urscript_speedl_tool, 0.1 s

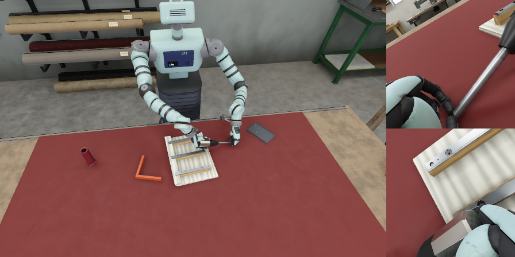R 91 913 705, 89 39 26, -26 87 -42, 24, tips 11 21 104, 19 59 105, 3 55 104. L 234 985 755, -26 96 -10, -36 0 93, 0, tips 13 -32 88, 17 -47 90, 6 -38 53. Base. Camera 981, 1 75 66, 100 -1 0

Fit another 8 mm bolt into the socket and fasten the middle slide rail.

speedl(in_tool([0.000, 0.000, 0.000, 0.00, 0.00, 0.00]), a=5) # right
rq_move(226) # right
set_thumb([0.000, 0.000, 0.000]) # right
set_index([0.000, 0.000, 0.000]) # right
set_middle([0.000, 0.000, 0.000]) # right
speedl(in_tool([-0.004, -0.001, 0.000, 0.00, 0.00, 0.00]), a=5) # left
rq_move(242) # left
set_thumb([0.000, 0.000, 0.000]) # left
set_index([0.000, 0.000, 0.000]) # left
set_middle([0.000, 0.000, 0.000]) # left
set_base([0.000, 0.000, 0.00])
